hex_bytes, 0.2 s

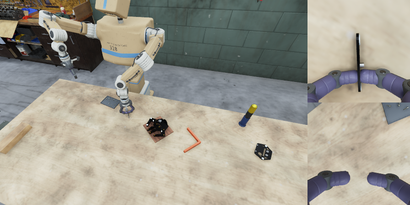R -619 664 898, 0 100 0, 61 0 -79, 21, tips 0 -19 130, 0 19 131. L -245 915 737, -2 100 -1, -96 -2 -28, 0, tips 0 8 129, 0 -7 129. Base. Camera 916, -3 73 68, 100 5 0

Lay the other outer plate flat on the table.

8038047FE800800800D4480080080080080080080780380C6B6801802FFF800800800800800800800800800
